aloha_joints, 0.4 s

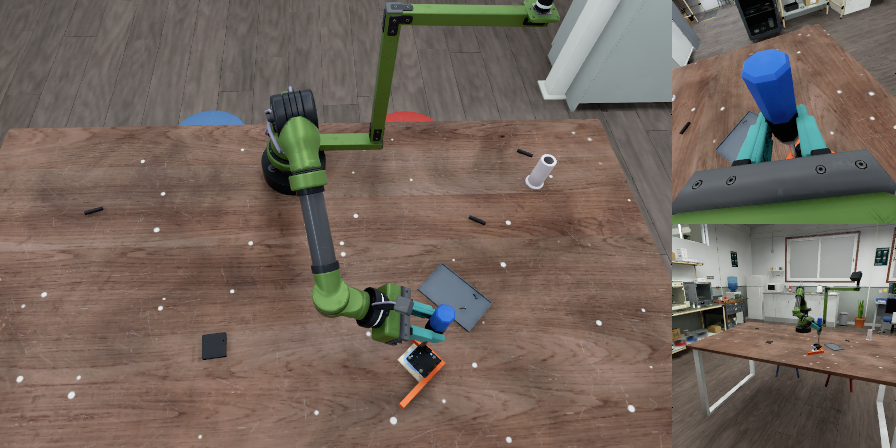R joints -6 40 5 85 -89 -71 -95, 509 269 185, 11 88 -46, 99 -14 -2, 33. Camera 773 56 1013, -51 4 -86, 4 100 2
[-0.096, 0.691, 0.092, 1.481, -1.553, -1.231, -1.655, 0.35]

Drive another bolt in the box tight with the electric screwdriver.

[-0.097, 0.707, 0.094, 1.497, -1.532, -1.202, -1.723, 0.00]
